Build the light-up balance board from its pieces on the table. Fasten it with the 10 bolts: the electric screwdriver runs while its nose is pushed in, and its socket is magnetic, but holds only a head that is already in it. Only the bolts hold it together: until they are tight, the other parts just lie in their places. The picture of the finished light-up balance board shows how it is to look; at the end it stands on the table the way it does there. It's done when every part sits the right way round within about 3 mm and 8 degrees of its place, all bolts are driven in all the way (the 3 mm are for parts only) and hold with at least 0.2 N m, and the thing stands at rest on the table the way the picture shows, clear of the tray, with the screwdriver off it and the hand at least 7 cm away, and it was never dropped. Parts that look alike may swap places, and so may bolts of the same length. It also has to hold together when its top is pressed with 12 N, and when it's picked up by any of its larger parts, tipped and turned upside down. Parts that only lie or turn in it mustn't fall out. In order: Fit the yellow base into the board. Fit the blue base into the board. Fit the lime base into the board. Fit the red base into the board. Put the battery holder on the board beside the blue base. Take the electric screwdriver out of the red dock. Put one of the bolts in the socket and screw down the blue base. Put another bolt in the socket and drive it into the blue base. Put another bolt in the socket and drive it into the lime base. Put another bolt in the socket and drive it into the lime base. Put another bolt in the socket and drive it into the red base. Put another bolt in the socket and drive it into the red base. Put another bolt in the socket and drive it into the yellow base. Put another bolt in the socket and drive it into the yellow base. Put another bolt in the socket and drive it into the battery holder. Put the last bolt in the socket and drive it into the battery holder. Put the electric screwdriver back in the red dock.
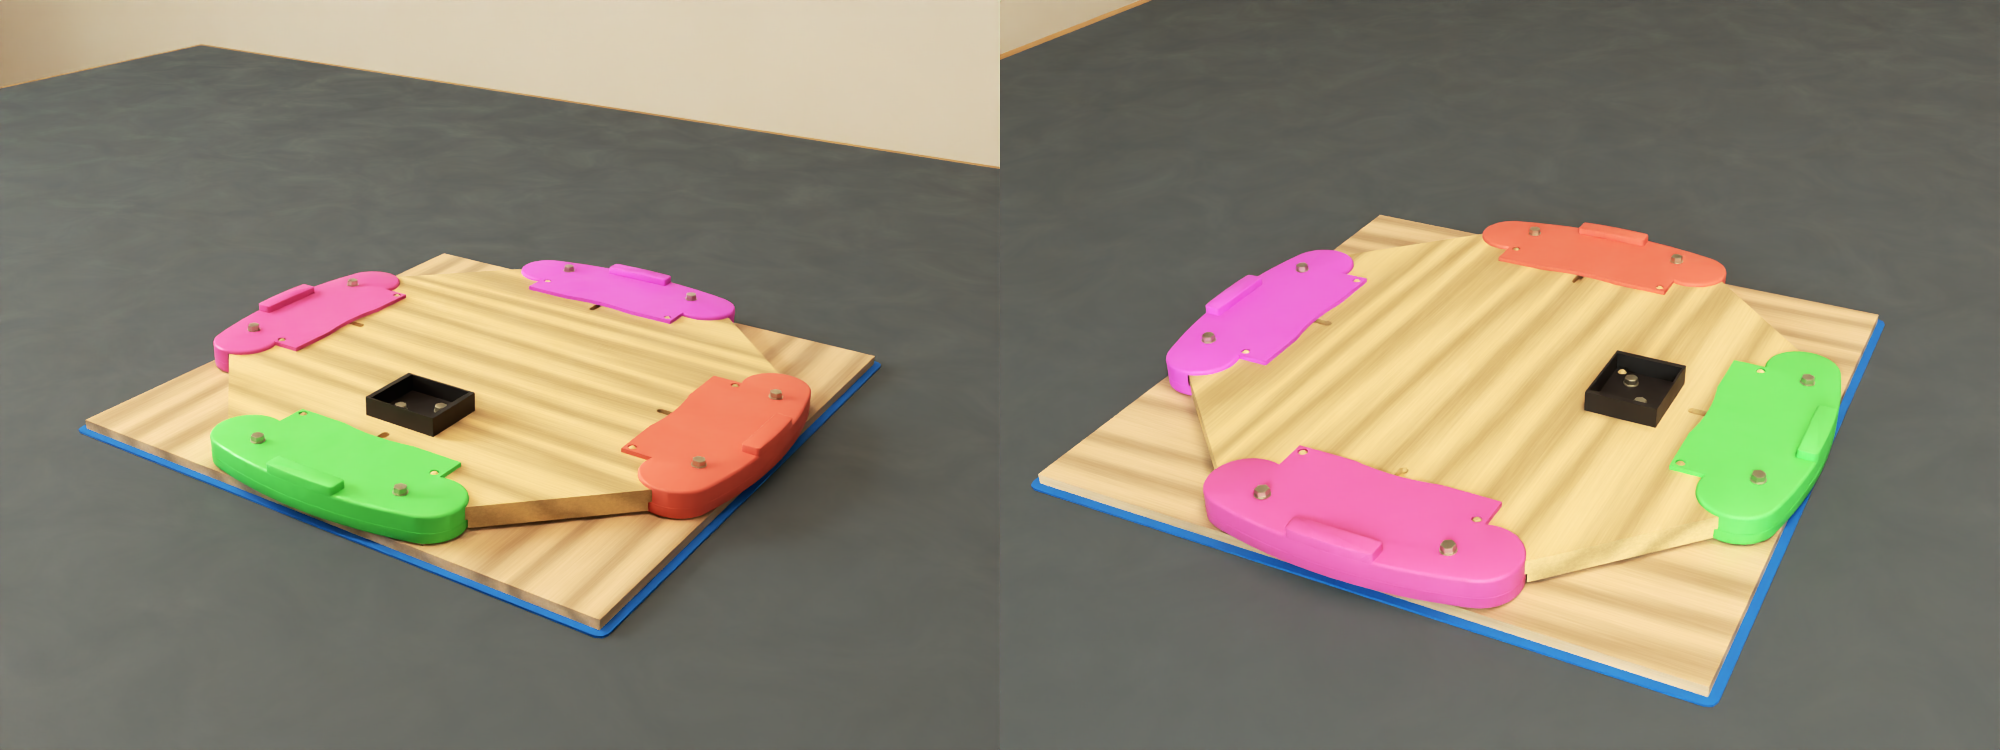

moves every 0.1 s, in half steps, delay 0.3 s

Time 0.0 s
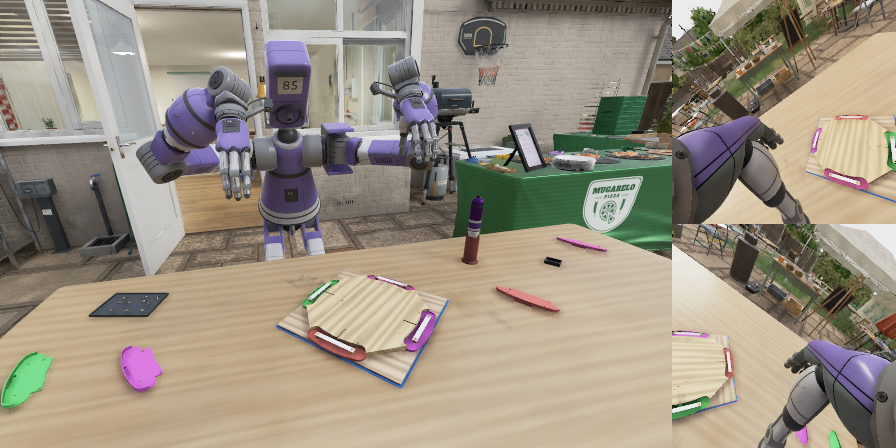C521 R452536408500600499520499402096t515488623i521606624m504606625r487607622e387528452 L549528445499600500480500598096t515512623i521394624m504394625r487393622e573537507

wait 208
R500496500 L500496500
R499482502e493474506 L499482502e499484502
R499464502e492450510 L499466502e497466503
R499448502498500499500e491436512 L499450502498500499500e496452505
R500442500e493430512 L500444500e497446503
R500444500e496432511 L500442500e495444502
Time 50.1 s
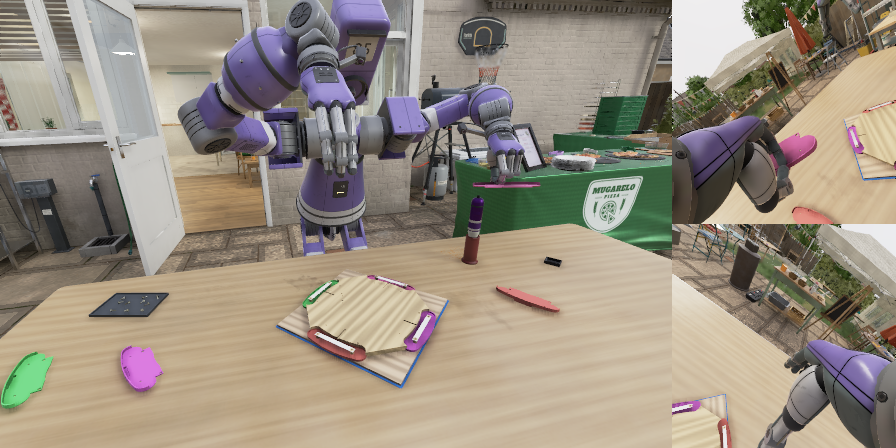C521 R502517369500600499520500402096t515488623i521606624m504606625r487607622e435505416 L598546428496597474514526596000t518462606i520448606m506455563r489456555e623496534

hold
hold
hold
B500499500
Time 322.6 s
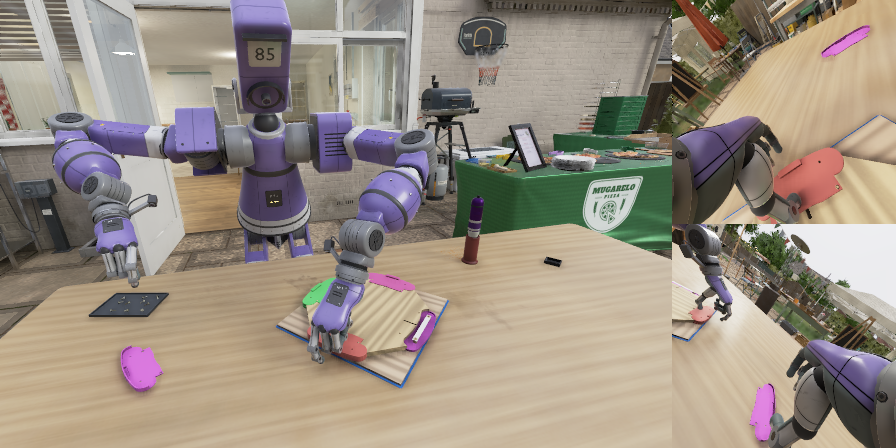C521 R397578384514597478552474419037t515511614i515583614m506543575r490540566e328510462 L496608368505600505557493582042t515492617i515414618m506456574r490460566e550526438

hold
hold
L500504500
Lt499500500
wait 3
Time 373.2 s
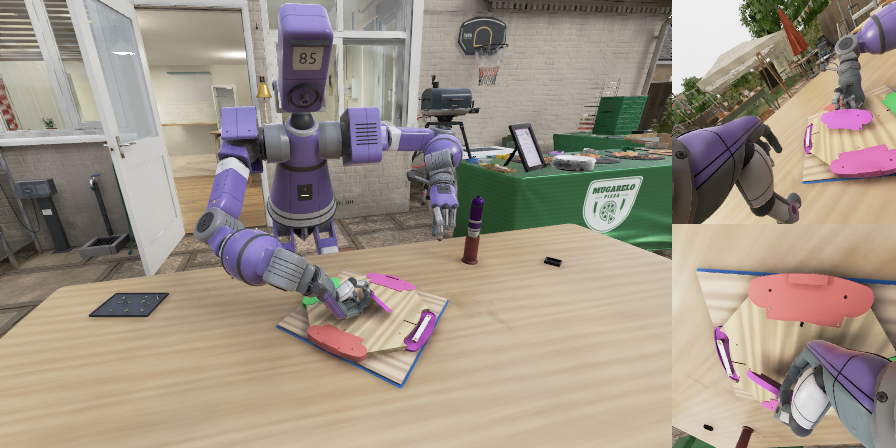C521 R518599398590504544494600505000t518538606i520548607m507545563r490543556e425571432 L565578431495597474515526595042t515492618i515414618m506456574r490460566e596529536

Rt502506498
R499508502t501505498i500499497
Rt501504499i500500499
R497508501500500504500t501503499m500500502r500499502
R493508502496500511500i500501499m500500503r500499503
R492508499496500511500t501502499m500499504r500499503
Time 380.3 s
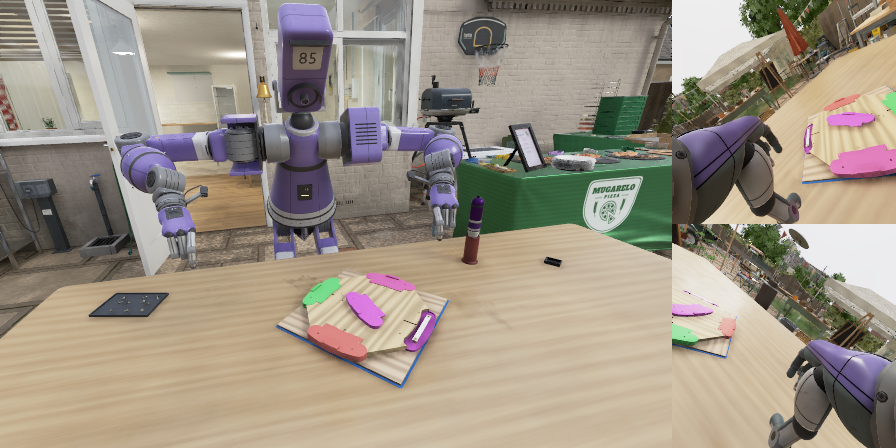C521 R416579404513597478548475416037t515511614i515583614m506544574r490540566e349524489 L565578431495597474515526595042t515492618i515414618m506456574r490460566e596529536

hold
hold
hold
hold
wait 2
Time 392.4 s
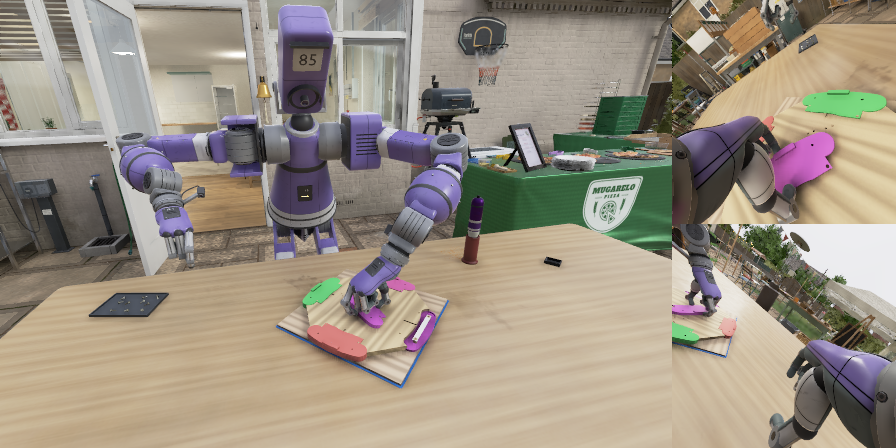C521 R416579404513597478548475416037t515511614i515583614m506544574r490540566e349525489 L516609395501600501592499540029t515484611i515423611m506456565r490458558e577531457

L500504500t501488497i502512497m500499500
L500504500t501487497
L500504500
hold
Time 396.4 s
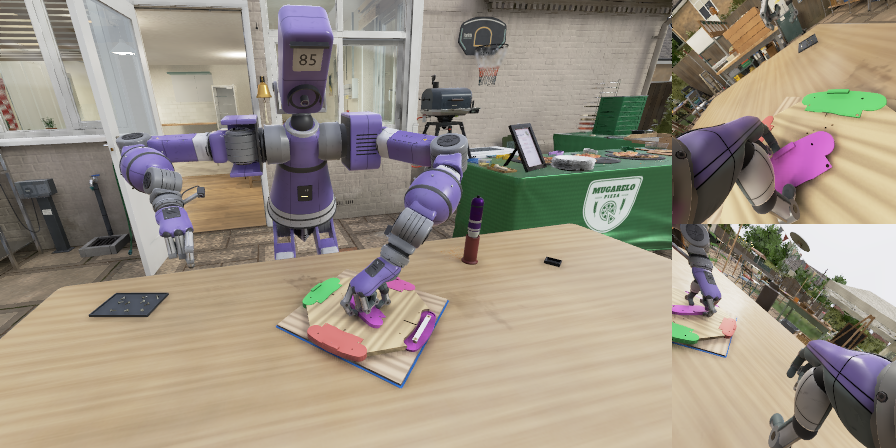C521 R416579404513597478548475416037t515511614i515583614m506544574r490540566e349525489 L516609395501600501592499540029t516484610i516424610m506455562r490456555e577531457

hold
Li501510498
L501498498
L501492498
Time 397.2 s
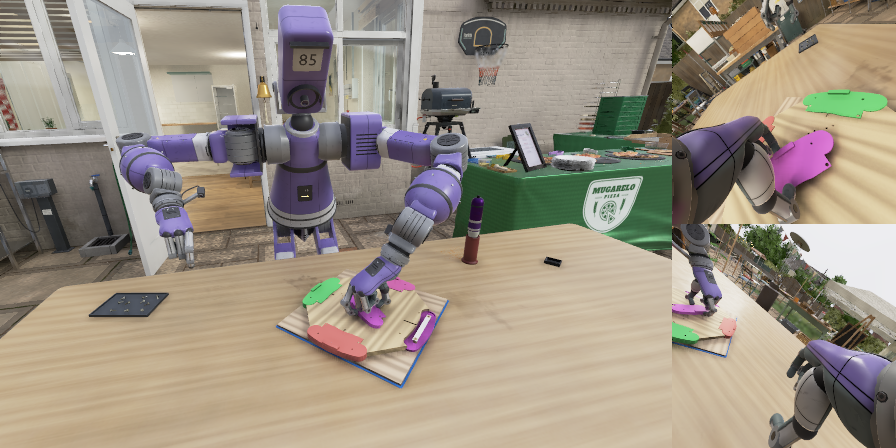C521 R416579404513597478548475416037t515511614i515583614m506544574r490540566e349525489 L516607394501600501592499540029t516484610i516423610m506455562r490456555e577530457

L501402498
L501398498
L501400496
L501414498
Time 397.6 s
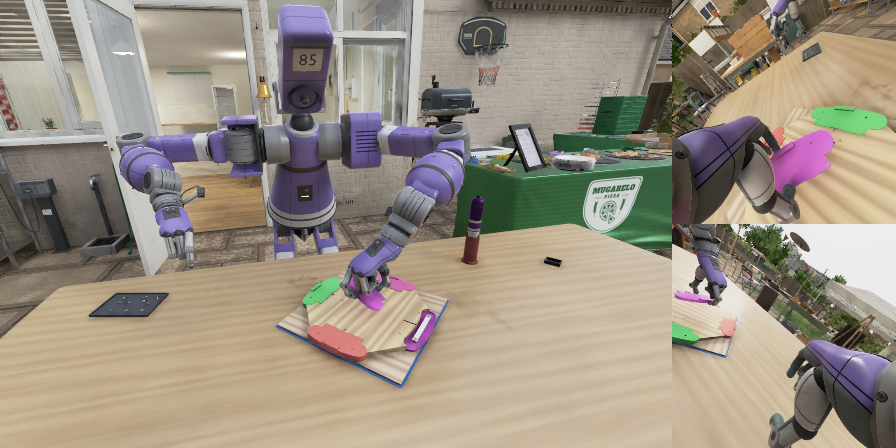C521 R416579404513597478548475416037t515511614i515583614m506544574r490540566e349525489 L516592394501600501592499540029t516484610i516423610m506455562r490456555e579522458

L501432498
L499458502
L502480501
hold
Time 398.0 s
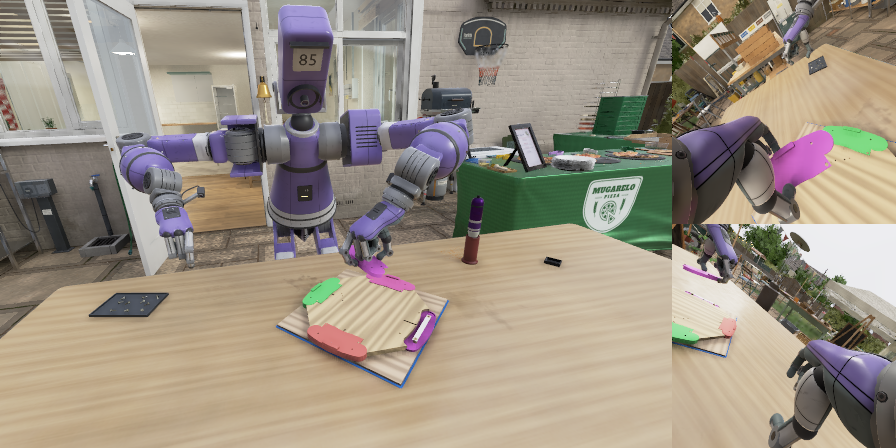C521 R416579404513597478548475416037t515511614i515583614m506544574r490540566e349525489 L516574394501600500592499540029t516484610i516423610m506455562r490456555e579513460

L500500500
hold
hold
hold
hold
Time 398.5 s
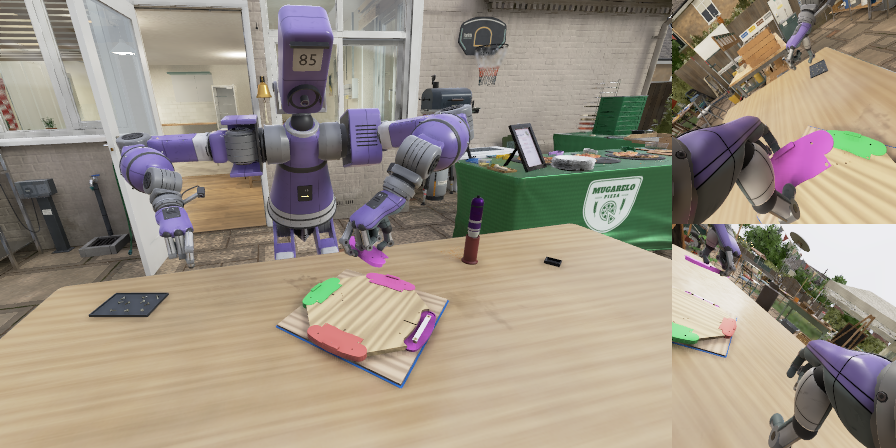C521 R416579404513597478548475416037t515511614i515583614m506544574r490540566e349525489 L516571394501600501592499540029t516484610i516423610m506455562r490456555e579512461

hold
hold
Lt500487496
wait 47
L500498500
L500486500
L499468502
L499442502
L499422502
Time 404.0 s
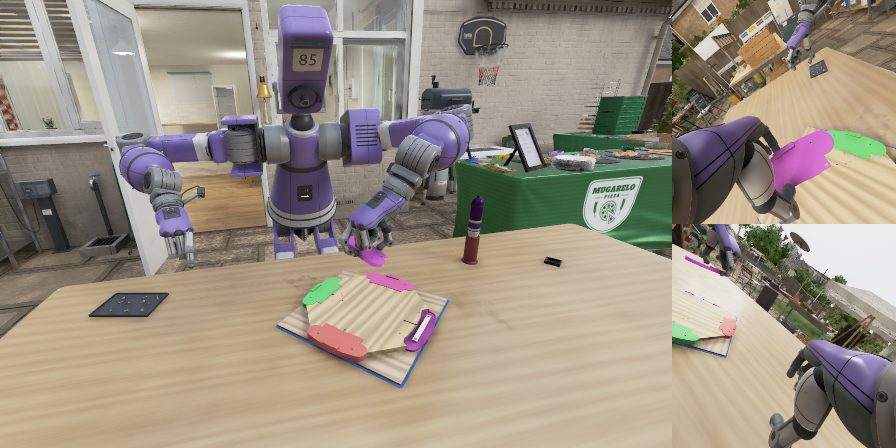C521 R416579404513597478548475416037t515511614i515583614m506544574r490540566e349525489 L516570394501600501592499539029t516484610i516423610m506455562r490456555e579512461

L499410502
L497404501
L498408499
L498412499
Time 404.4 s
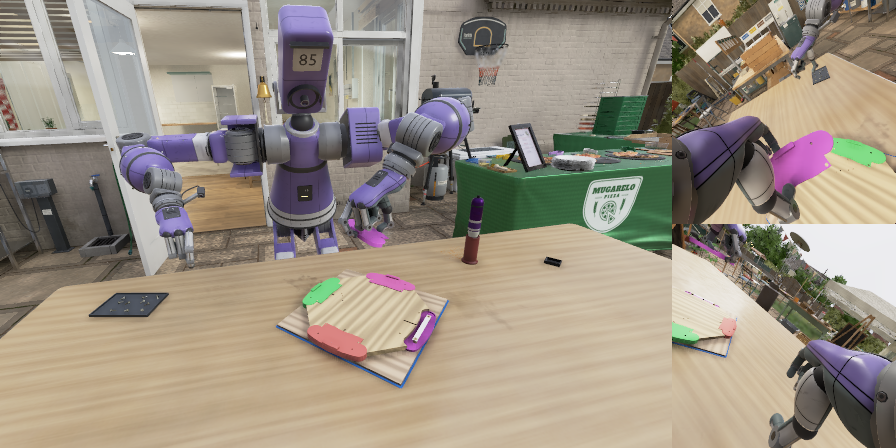C521 R416579404513597478548475416037t515511614i515583614m506544574r490540566e349525489 L516556395501600500592499539029t516484610i516423610m506455562r490456555e579505463

L501436498
L500460500
L500482500
hold
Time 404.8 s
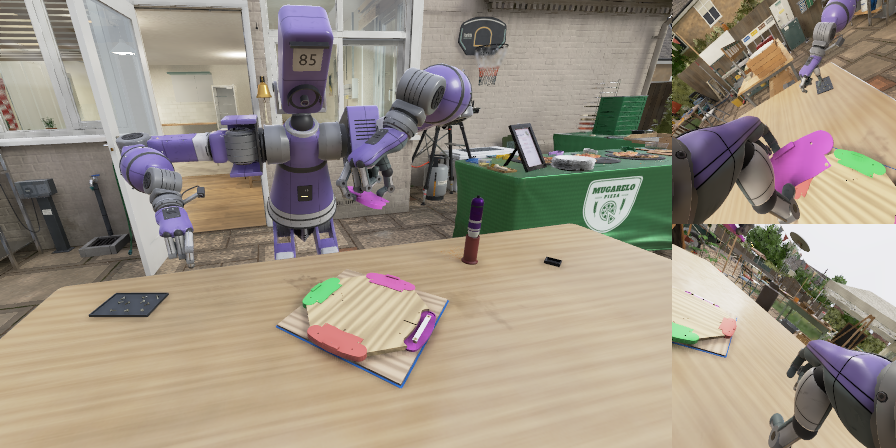C521 R416579404513597478548475416037t515511614i515583614m506544574r490540566e349525489 L515538395501600500592499539029t516484610i516423610m506455562r490456555e577498463

hold
hold
hold
hold
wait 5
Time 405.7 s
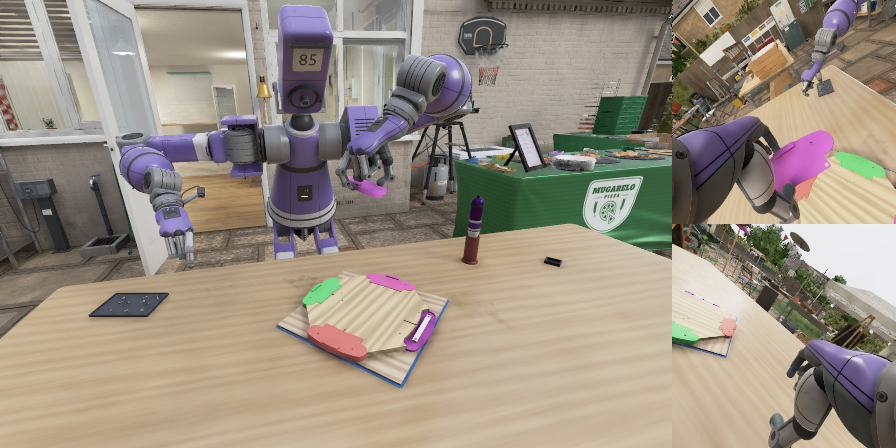C521 R416579404513597478548475416037t515511614i515583614m506544574r490540566e349525489 L515536395501600501592499539029t516484610i516423610m506455562r490456555e576497463

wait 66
B501497500
B502492500
B504486500
B506479500
B508474500
B509470500
B509467500
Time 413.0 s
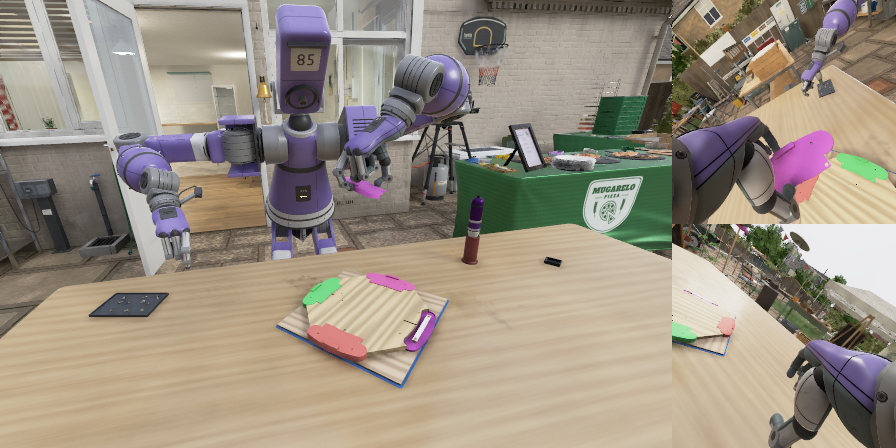C521 R413579402513597478548475416037t515511614i515583614m506544574r490540566e344525487 L512536393501600501592499539029t516484610i516423610m506455562r490456555e571497461

B510464500
B511463499
B511463499
L503500499 B510464500
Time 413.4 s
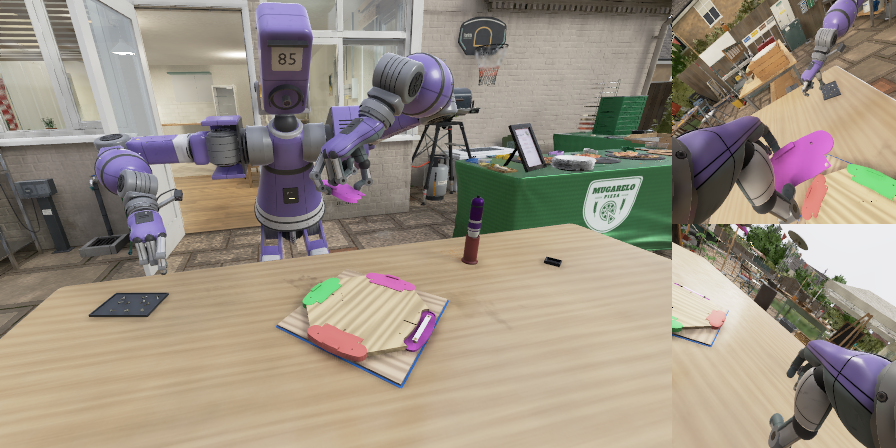C521 R401579396513597478548475416037t515511614i515583614m506544574r490540566e332525481 L500536387501600501592499539029t516484610i516423610m506455562r490456555e559497454

B510466500
B509468500
B508471500
B507475500
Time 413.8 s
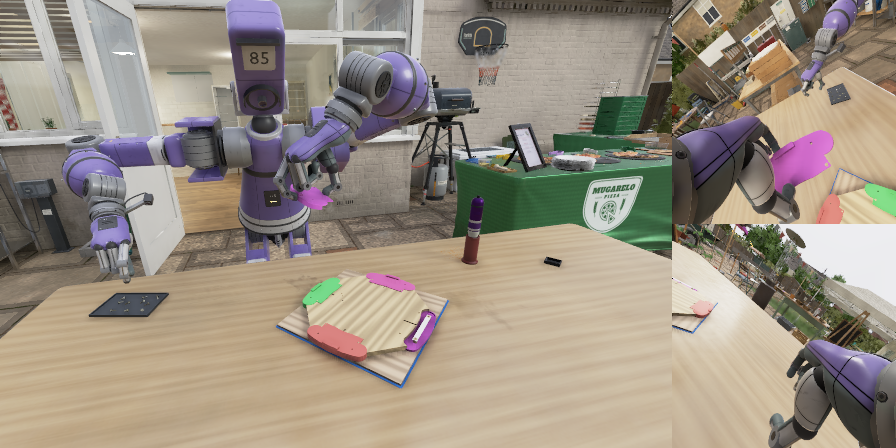C521 R386579389513597478548475416037t515511614i515583614m506544574r490540566e318525474 L486536380501600501592499539029t516484610i516423610m506455562r490456555e545497447

B506480500
B504486500
B502492500
hold
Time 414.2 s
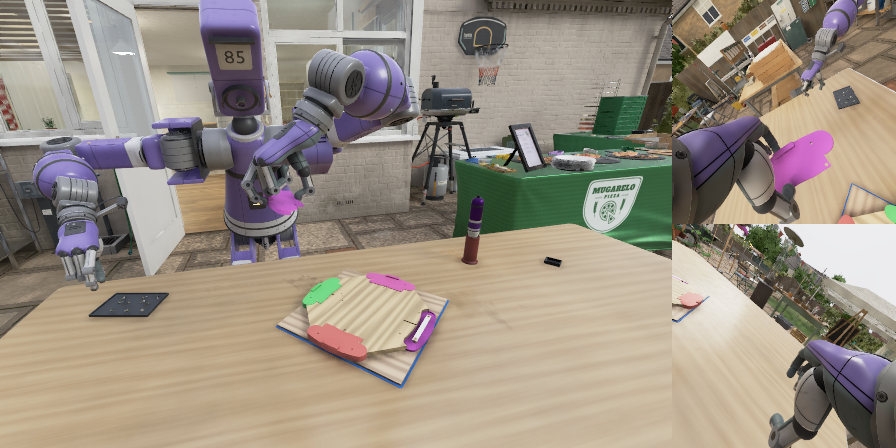C521 R375579384513597478548475416037t515511614i515583614m506544574r490540566e308525469 L474536374501600501592499539029t516484610i516423610m506455562r490456555e535497442

hold
hold
hold
hold
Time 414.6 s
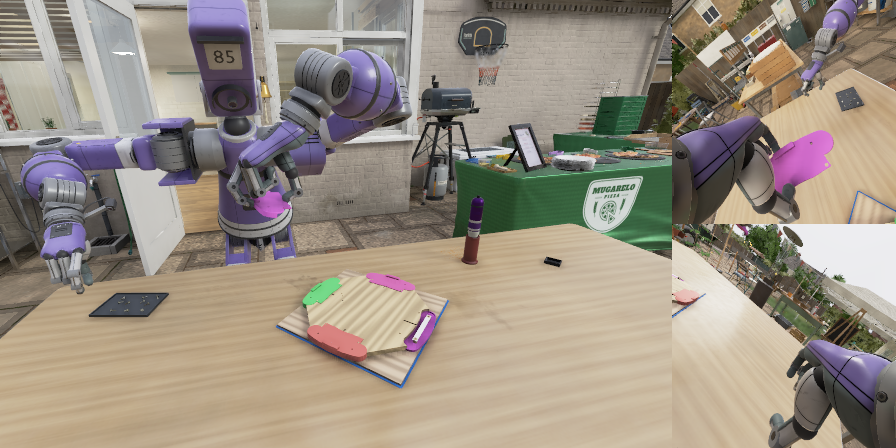C521 R372579382513597478548475416037t515511614i515583614m506544574r490540566e306525468 L472536373501600501592499539029t516484610i516423610m506455562r490456555e533497441

hold
hold
hold
hold
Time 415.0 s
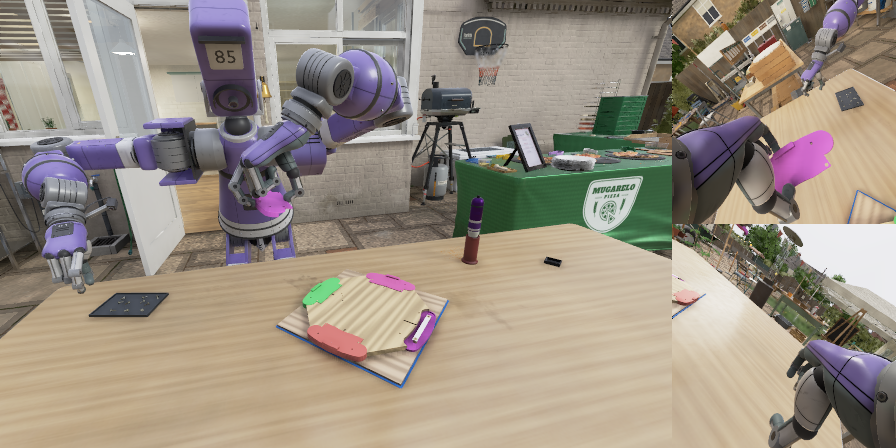C521 R373579382513597478548475416037t515511614i515583614m506544574r490540566e306525468 L472536373501600501592499539029t516484610i516423610m506455562r490456555e533497441

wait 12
Li502511497
hold
L502502501500498500500
L506506502500494500500
L512514502500488500500
L518522504501480498500
L523528507503472499500
L527530508503470499500
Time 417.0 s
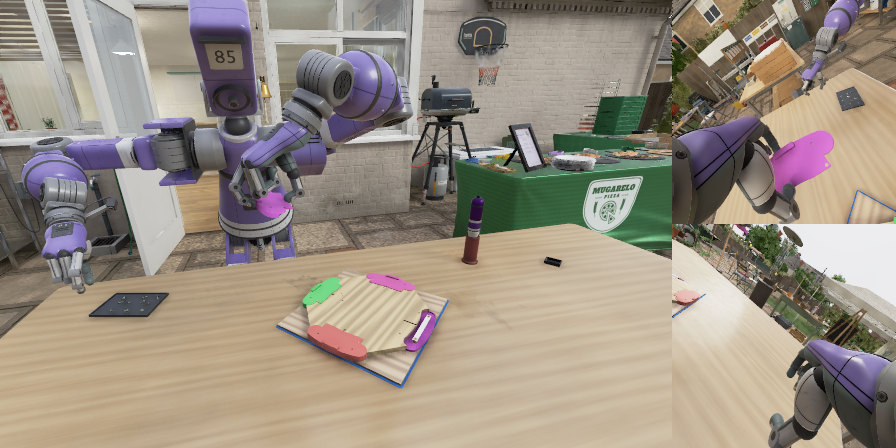C521 R373579382513597478548475416037t515511614i515583614m506544574r490540566e306525468 L473537373501600501591499542029t516484610i516423610m506455562r490456555e534497443

L529534507503468499500
L529534507503468499500
L529532509503470499500
L527532508501470496500
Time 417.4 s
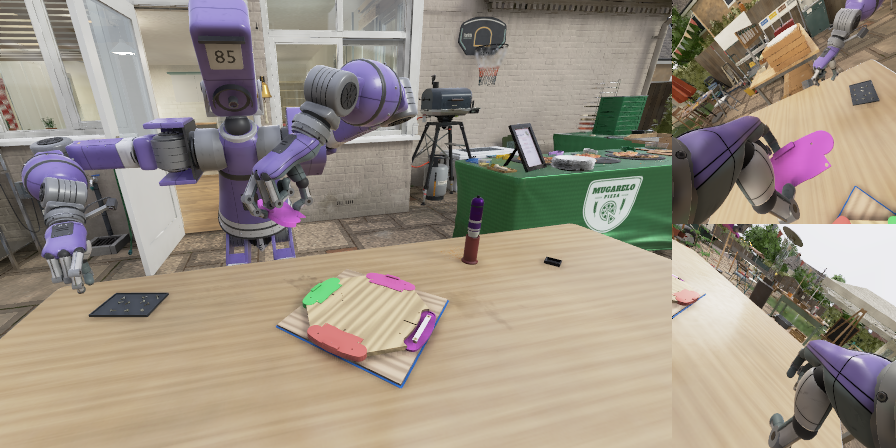C521 R373579382513597478548475416037t515511614i515583614m506544574r490540566e306525468 L478543375501600503581497558029t516484610i516423610m506455562r490456555e538497448

L528534506501468496500
L528534506503468499500
L528532506503470499500
L528532506503470499500
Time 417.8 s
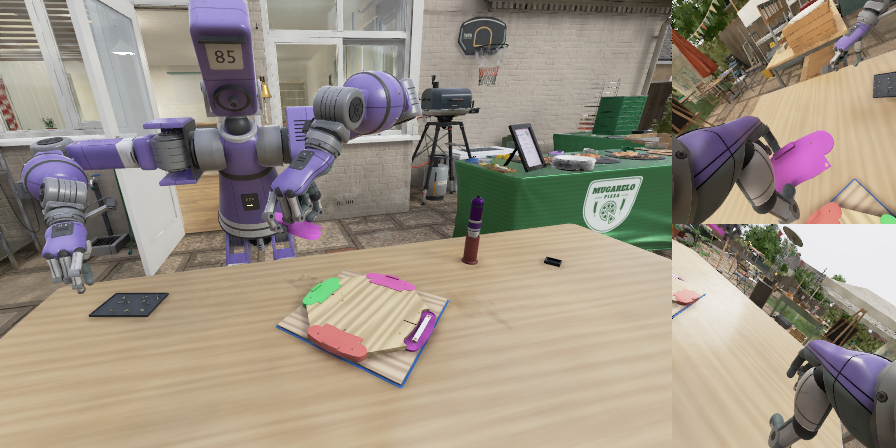C521 R373579382513597478548475416037t515511614i515583614m506544574r490540566e306525468 L484550376502600505566495575029t516484610i516423610m506455562r490456555e541497453

L526532505501470496500
L525530507501470496500
L525530507503470499500
L525530507503470499500e507506509
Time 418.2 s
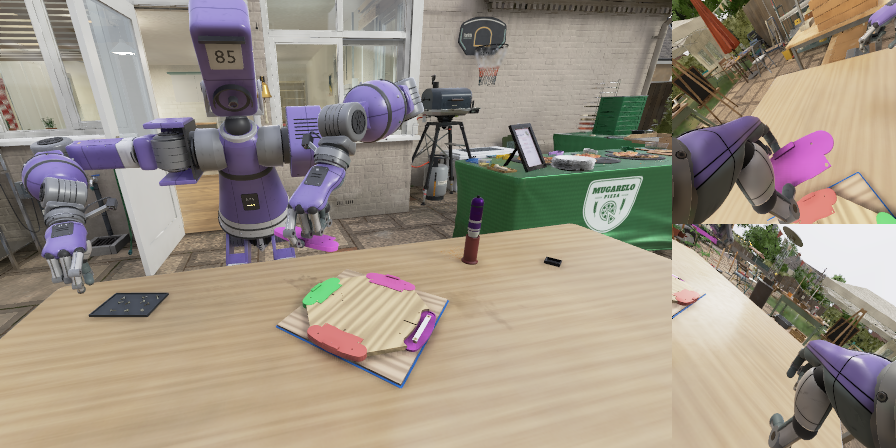C521 R373579382513597478548475416037t515511614i515583614m506544574r490540566e306525468 L489557378501600507548493588029t516484610i516423610m506455562r490456555e543496456

L525530507503472499500
L527530508501472498500
L527530508501472498500
L527532508503470497500
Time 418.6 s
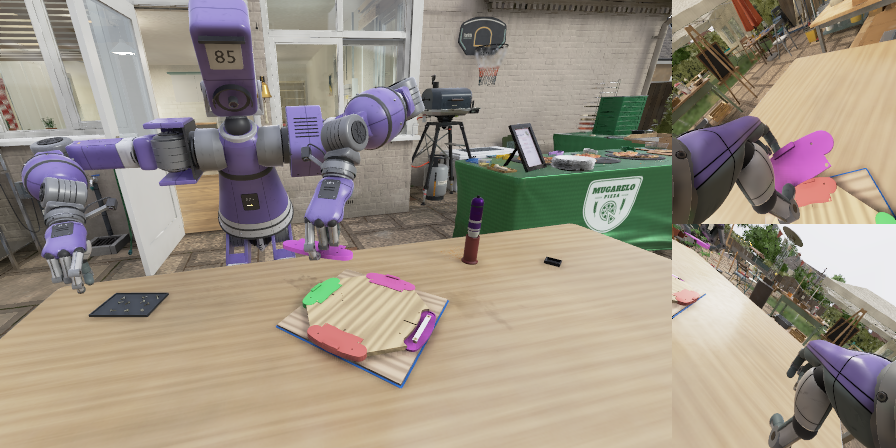C521 R373579382513597478548475416037t515511614i515583614m506544574r490540566e306525468 L495563379501600509528491596029t516484610i516423610m506455562r490456555e544497457

L525532507503470499500
L525530507503472499500
L525530507502472501500
L527534508504470501500
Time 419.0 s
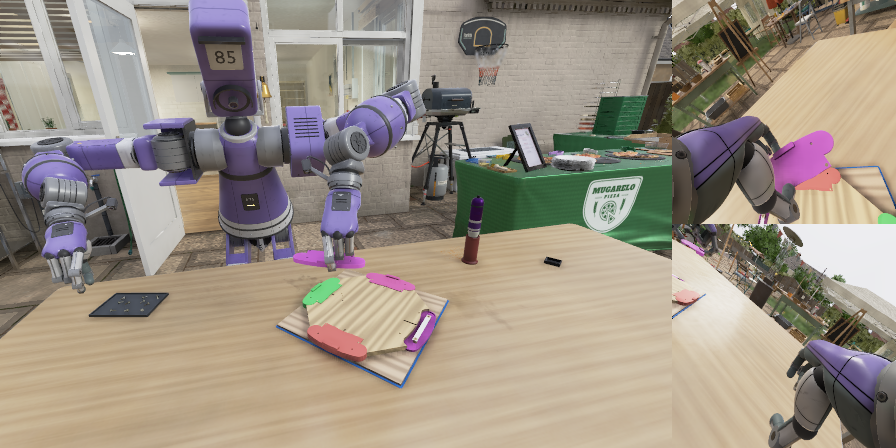C521 R373579382513597478548475416037t515511614i515583614m506544574r490540566e306525468 L500570381500599511507489599029t516484610i516423610m506455562r490456555e545498458

L529536507504468501500
L530534505502468501500
L529534507502466501500
L531534509502466501500
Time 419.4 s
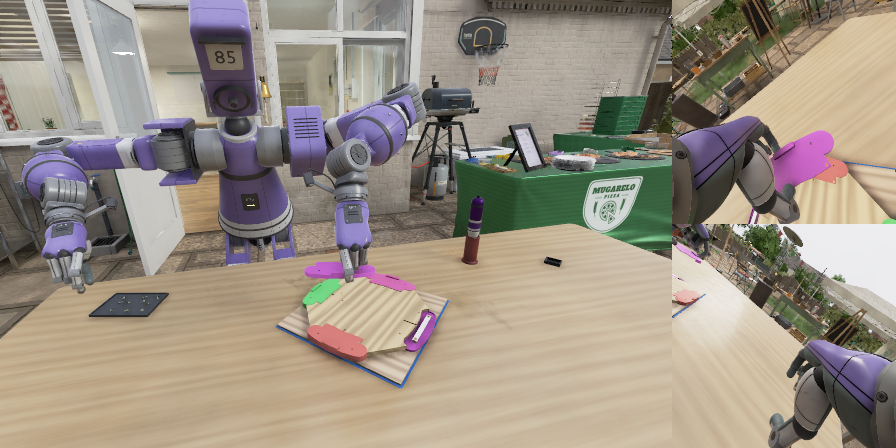C521 R373579382513597478548475416037t515511614i515583614m506544574r490540566e306525468 L505576383496599513486487598029t516484610i516423610m506455562r490456555e545500458

L531534509502468501500
L531536509504468501500
L529534507504468501500
L529534507503466499500
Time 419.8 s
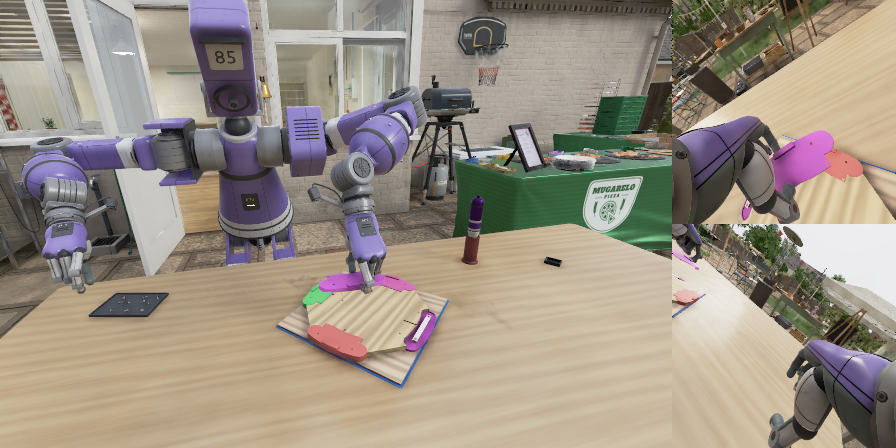C521 R373579382513597478548475416037t515511614i515583614m506544574r490540566e306525468 L511582384493599513466485593029t516484610i516423610m506455562r490456555e546502458

L529536507503466499500
L529536507504468501500
L528536506504468501500e503522493
L527536508502468501500
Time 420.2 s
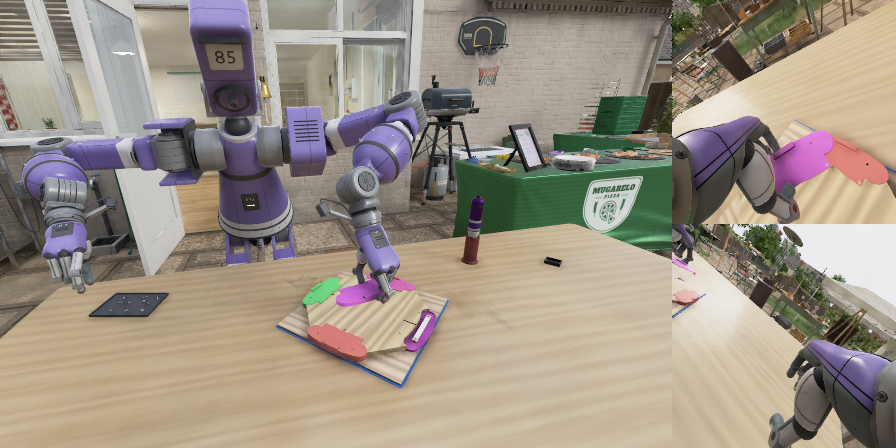C521 R373579382513597478548475416037t515511614i515583614m506544574r490540566e306525468 L518591386489598513443483580029t516484610i516423610m506455562r490456555e546505456

L527536508502470501500
L525534507502474501500
L519530505502480501500
L511526504500488500500
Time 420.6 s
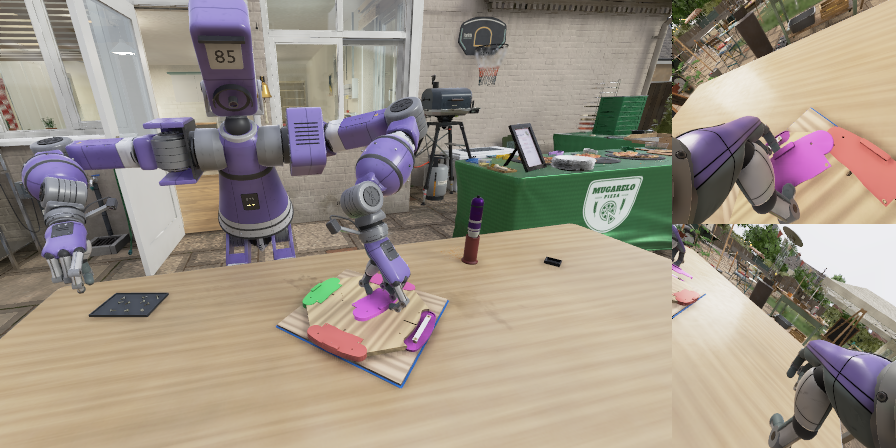C521 R373579382513597478548475416037t515511614i515583614m506544574r490540566e306525468 L523597387485598513428481567029t516484610i516423610m506455562r490456555e546509454

L504520501
L502514501
hold
hold
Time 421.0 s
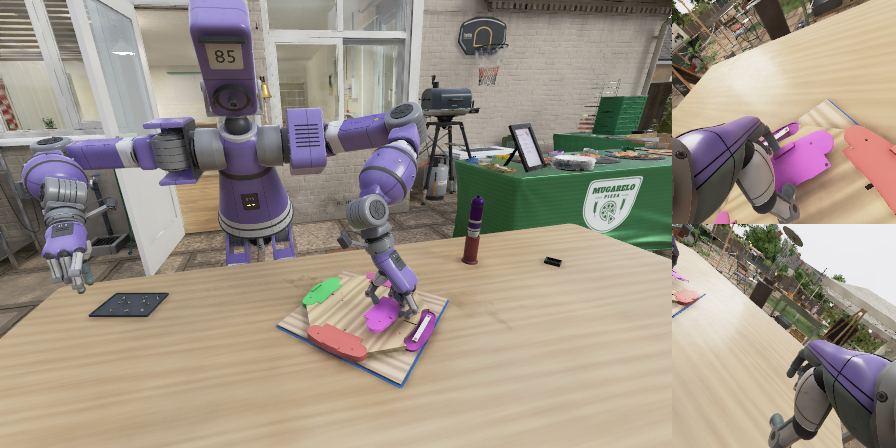C521 R373579382513597478548475416037t515511614i515583614m506544574r490540566e306525468 L527604388483598511419479555029t516484610i516423610m506455562r490456555e546512453

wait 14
Lt501488497
hold
hold
hold
hold
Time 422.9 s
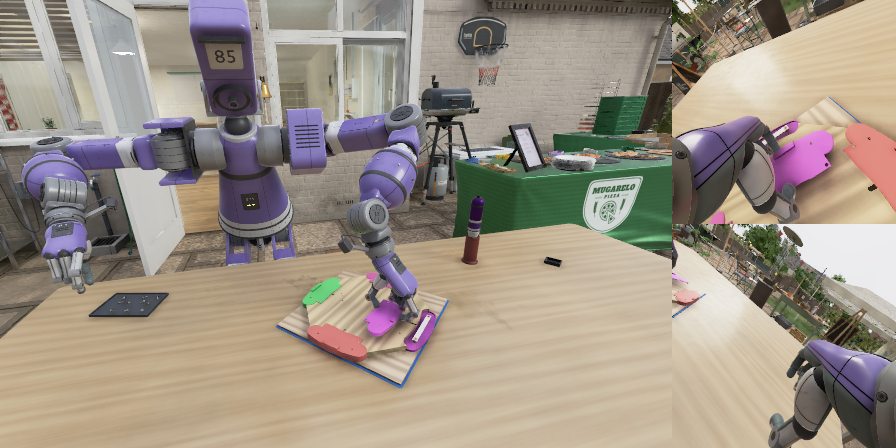C521 R373579382513597478548475416037t515511614i515583614m506544574r490540566e306525468 L527605388483598511419480555029t516484610i516423610m506455562r490456555e546512452

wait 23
Lt500487496
hold
hold
hold
hold
hold
hold
hold
hold
hold
hold
hold
L509500499502500501500
L521502495
L531502490503500499500
L537502488
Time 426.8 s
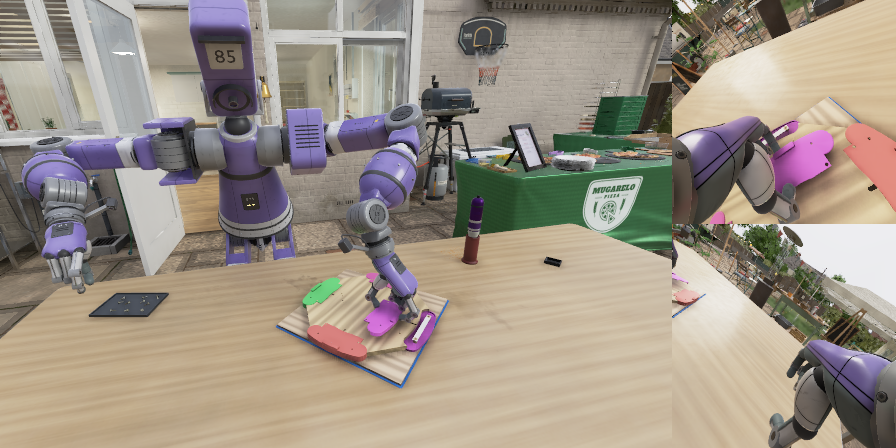C521 R373579382513597478548475416037t515511614i515583614m506544574r490540566e306525468 L527605388483598511419480555029t516484610i516423610m506455562r490456555e546512452

L538502489501500498500
L540502489501500498500
L540500489
L540500489503502499500
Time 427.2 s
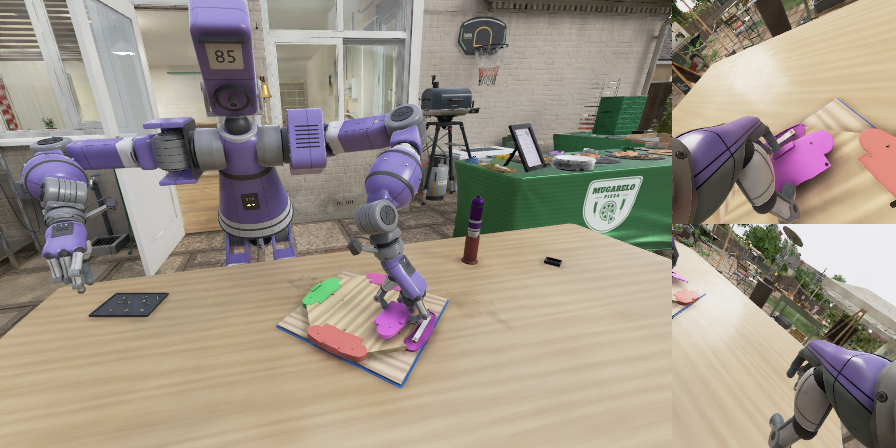C521 R373579382513597478548475416037t515511614i515583614m506544574r490540566e306525468 L532606387483598513419479555029t516484610i516423610m506455562r490456555e546513453

L538502491
L531504492501500498500i501510498
L516506497
L506510500
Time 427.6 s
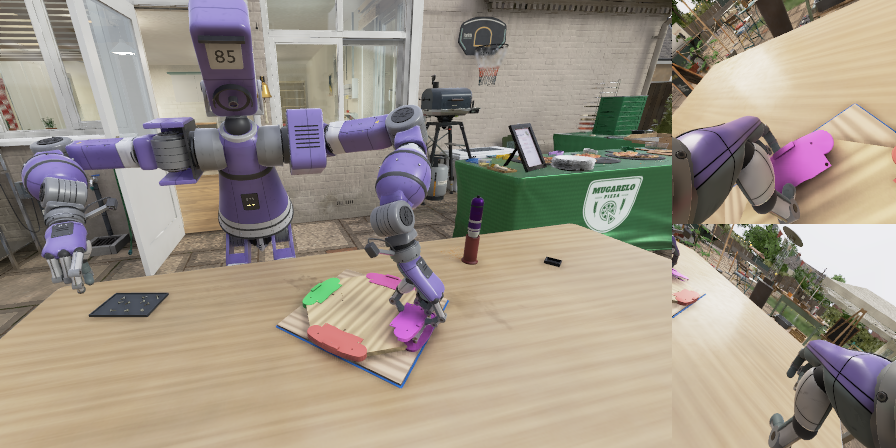C521 R373579382513597478548475416037t515511614i515583614m506544574r490540566e306525468 L542606385484598514419479555029t516484610i516423610m506455562r490456555e547513453

L502512501
L500512500
L500508500
L499504502
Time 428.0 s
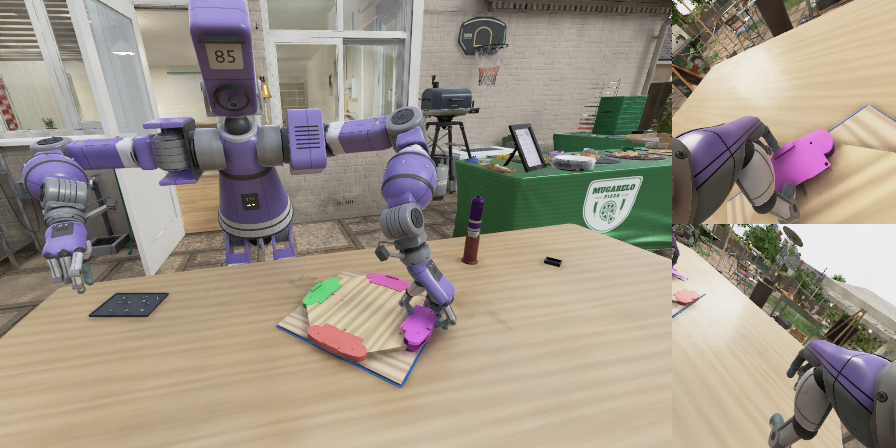C521 R373579382513597478548475416037t515511614i515583614m506544574r490540566e306525468 L545608384485598514419479555029t516483610i516423610m506455562r490456555e547515453

hold
Li502511497
hold
hold
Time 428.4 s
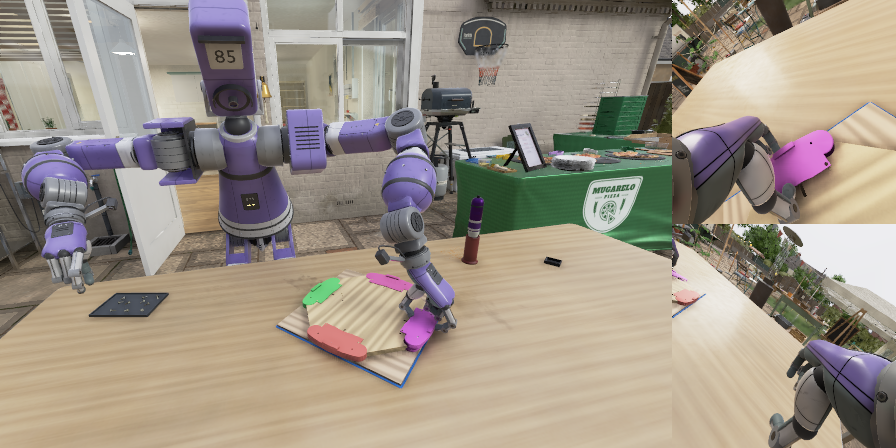C521 R373579382513597478548475416037t515511614i515583614m506544574r490540566e306525468 L545609384485598514419479555029t516483610i516423610m506455562r490456555e546515453

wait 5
L500502500
L500504500
L500508500502502501500
L498508499
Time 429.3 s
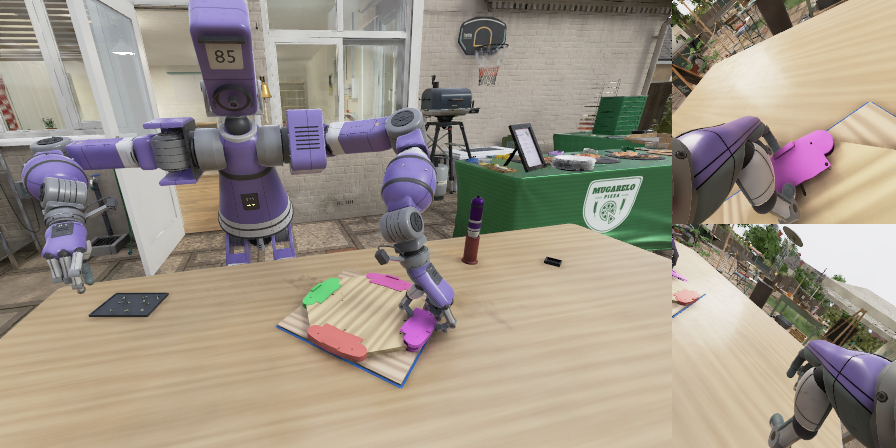C521 R373579382513597478548475416037t515511614i515583614m506544574r490540566e306525468 L545609384485598514419480555029t516483610i516423610m506455562r490456555e546515453

L497506501
Li501511498
L497502501
hold
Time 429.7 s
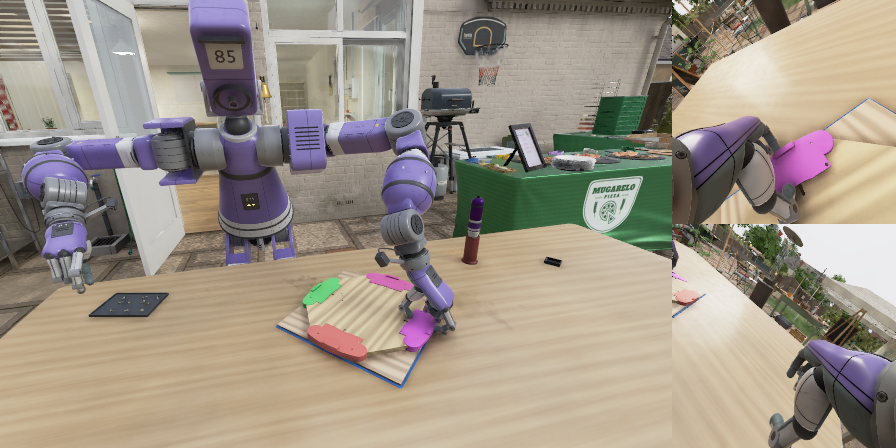C521 R373579382513597478548475416037t515511614i515583614m506544574r490540566e306525468 L545610384485598515419479555029t516484610i516423610m506455562r490456555e546515452

Lt501488497
hold
hold
Le497494497
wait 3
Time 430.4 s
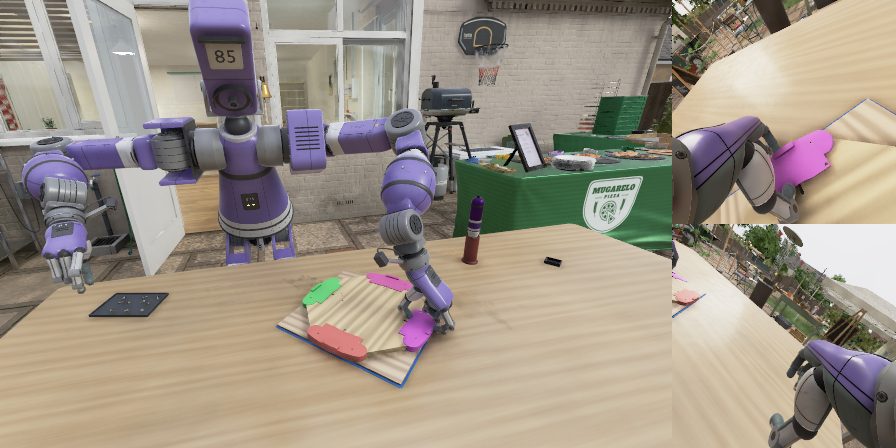C521 R373579382513597478548475416037t515511614i515583614m506544574r490540566e306525468 L545610384485598515419479555029t516484610i516423610m506455562r490456555e546515452

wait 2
Lt501494499i501506499
L499500502t500499500i500501500
L500498500t500501502i500499502
L502496501t499501503i500498504
L503494499t499500501i500500501
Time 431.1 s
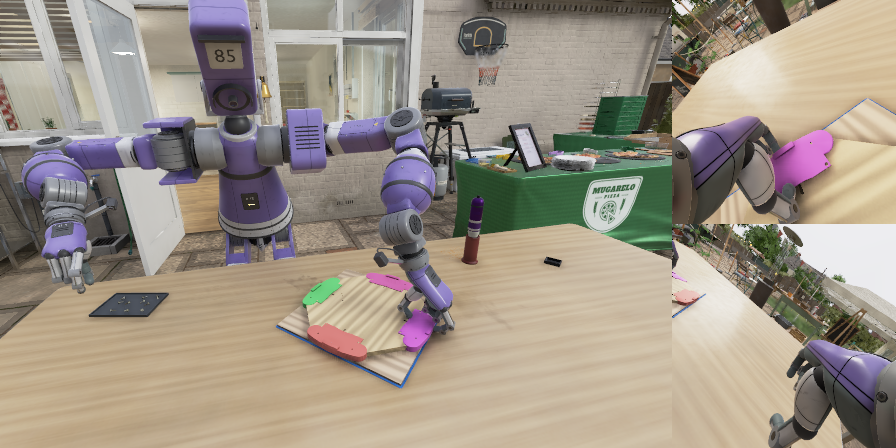C521 R373579382513597478548475416037t515511614i515583614m506544574r490540566e306525468 L544610384485598515419479555030t516484610i516423610m506455562r490456555e546515452

L501492498t500500501i500500501
L501490496t500503505i500497505
L503488497498500499500t499503506i500498506
L507486494493500495500t500503504i500497505m500501502r500501502
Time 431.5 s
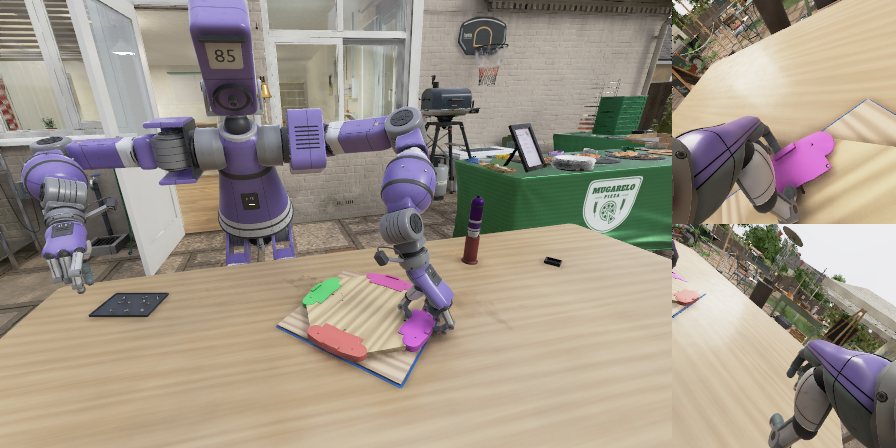C521 R373579382513597478548475416037t515511614i515583614m506544574r490540566e306525468 L545609384485598515419479555031t515485612i516422613m506455562r490456555e546514452

L511486487489500489500t500502501i500497502m500501506r500501505
L513490482488500487500t500503500i499496500m500500507r500501505
L513496482488500487500t500503500i500497500m500500506r500501505
L509502486491500490500m500500506r500501505
